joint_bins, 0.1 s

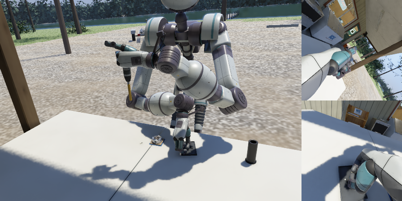R joints 53 11 -63 107 -1 -90 80, 597 171 3, 2 22 -98, 98 -19 -2, 0, tips 24 44 134, 27 73 136, 9 55 93. L joints 71 20 -29 101 103 -60 55, 667 -110 509, -58 -82 1, -81 58 8, 0, tips 84 -118 98, 32 -44 78, 7 -44 75. Torso joints 470. Base. Camera 1448 436 675, -81 -43 -39, -43 90 -8

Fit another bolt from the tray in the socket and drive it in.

128 131 128 130 130 132 125 0 128 128 128 128 128 128 128 128 128 128 128 128 128 128 128 128 0 128 128 128 128 128 128 128 128 128 128 128 128 128
